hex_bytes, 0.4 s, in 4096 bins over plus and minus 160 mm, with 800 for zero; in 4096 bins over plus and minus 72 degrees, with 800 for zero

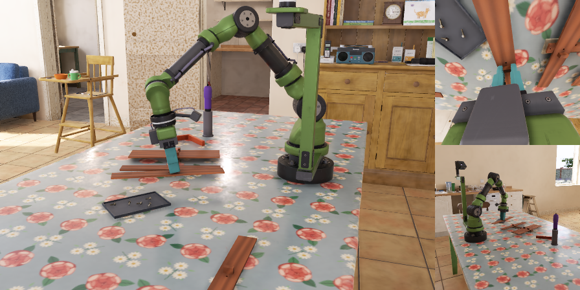R -119 362 1083, 18 98 3, -16 0 99, 17. Camera 426, 0 27 96, 100 0 0

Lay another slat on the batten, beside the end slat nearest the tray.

775C6081181980A878FFF
